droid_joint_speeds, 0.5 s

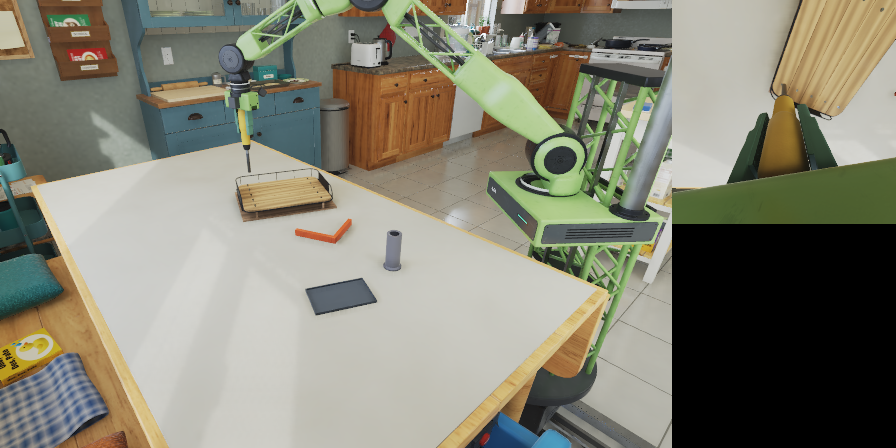R joints 17 49 71 0 60 111, 987 -280 228, 0 -1 -100, -80 61 -1, 34. Torso joints 618. Base. Camera 730 1107 600, -3 -88 -47, -100 4 -1

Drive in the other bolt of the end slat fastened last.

[-0.01, 0.04, 0.06, 0.00, -0.09, 0.00, 1.00, 0.000, 0.000, 0.000, 0.000]
